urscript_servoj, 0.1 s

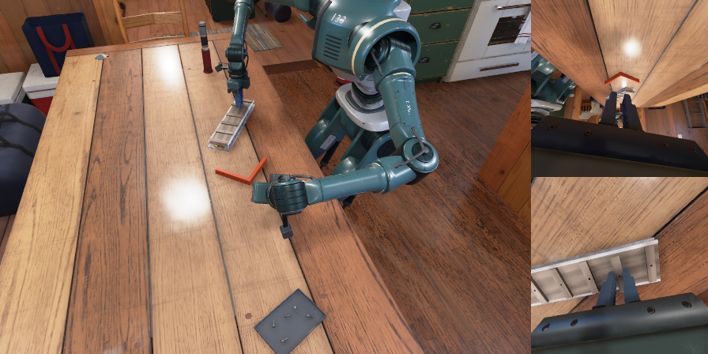R joints 90 52 -121 117 -104 63 99, 369 -224 52, -1 0 -100, -52 -85 0, 13. L joints 24 67 -18 79 -64 94 76, 418 391 169, 1 -74 -67, 97 -16 19, 11. Torso joints 394. Base. Camera 584 992 822, -18 -70 -69, -97 26 0
servoj([1.5784, 0.9130, -2.1067, 2.0395, -1.8198, 1.1001, 1.7327]) # right
rq_move(224) # right
servoj([0.4123, 1.1692, -0.3134, 1.3850, -1.1179, 1.6367, 1.3226]) # left
rq_move(228) # left
set_torso([0.394])
set_base([0.000, 0.000, 0.0000])

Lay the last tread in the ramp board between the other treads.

servoj([1.5999, 0.8981, -2.1542, 2.0328, -1.8228, 1.0620, 1.7425]) # right
rq_move(233) # right
servoj([0.5124, 1.1839, -0.3777, 1.2772, -1.2721, 1.6899, 1.2445]) # left
set_torso([0.392])
set_base([0.000, 0.000, 0.0001])
